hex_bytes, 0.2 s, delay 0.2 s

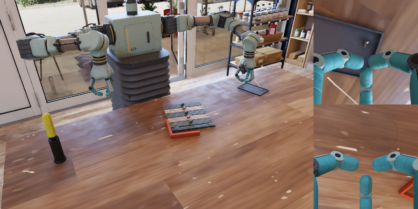R -250 480 950, 0 100 0, 99 0 16, 22, tips 0 -19 133, 16 9 132, -16 9 132. L 498 618 1319, -5 100 -7, -99 -4 10, 9, tips 0 13 133, 11 -6 132, -11 -6 132. Base. Camera 654, -2 49 87, 100 5 0

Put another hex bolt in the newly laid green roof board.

800800800800800800D878008008008008008008008008007F8802837800800800EE8800800800800800800800800800800800800
